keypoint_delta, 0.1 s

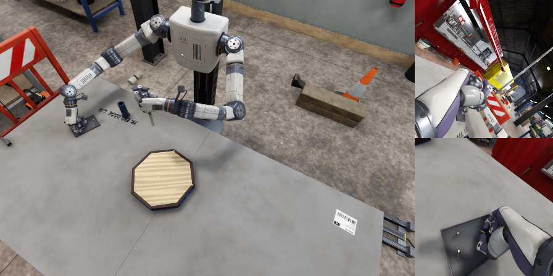R -682 1048 720, 21 98 -3, -17 0 -99, 4, tips 17 33 106, 18 61 108, 6 43 74, -10 40 66, -21 39 60. L -262 631 634, -71 -6 70, 69 15 71, 0, tips 36 -66 101, 20 -35 72, 6 -33 72, -8 -29 68, -21 -28 67. Base. Camera 1048, 4 84 54, 100 -5 0

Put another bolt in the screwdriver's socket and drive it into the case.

R500504500501500504499500496t500500501i500501500m500501500r500501499l500500499 L500499500500501501500501501t497493496i502492483m500489483r498487487l499487478 B500500500
